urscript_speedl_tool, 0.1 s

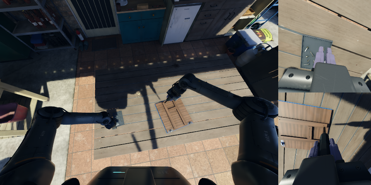R 266 769 248, 0 100 0, -63 -1 78, 29. L -225 951 37, -1 100 0, -94 -1 -34, 10. Base. Head 0 69. Camera 1002, 0 93 36, 100 0 0

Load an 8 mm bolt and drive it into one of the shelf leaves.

speedl(in_tool([0.000, 0.000, 0.000, 0.00, 0.00, 0.00]), a=5) # right
rq_move(255) # right
speedl(in_tool([0.001, 0.006, 0.022, -0.05, 0.01, 0.03]), a=5) # left
rq_move(228) # left
set_base([0.000, 0.000, 0.00])
set_head([0.00, 0.00])
